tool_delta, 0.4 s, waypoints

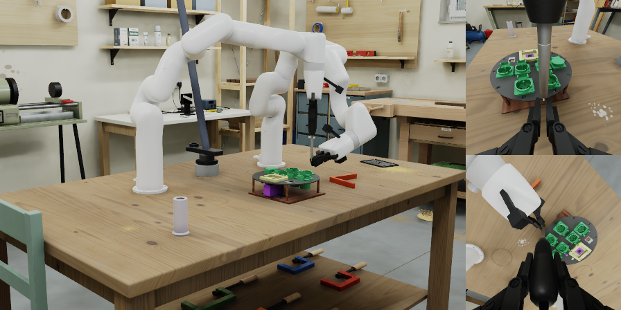R 292 214 2022, 0 100 -1, -16 -1 -99, 31. L 316 395 2035, -81 37 -46, -49 0 87, 8. Camera 498, 0 18 98, 100 0 0

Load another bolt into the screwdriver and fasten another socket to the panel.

R495505491500500500469 L499502484501500499501
